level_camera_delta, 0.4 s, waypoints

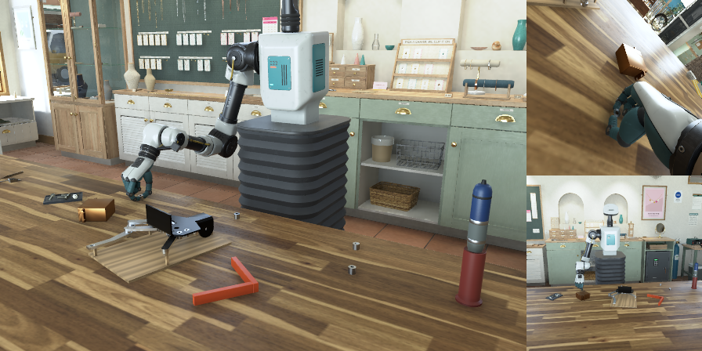R -395 476 1412, 0 100 0, -55 0 -84, 4, tips 18 33 106, 18 59 108, 6 44 65, -10 42 57, -21 41 52. Base. Camera 474, 0 27 96, 100 0 0

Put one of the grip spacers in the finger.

R495470500500501500496t500502499i501495498m500500500r500500500l500499500 B499501500
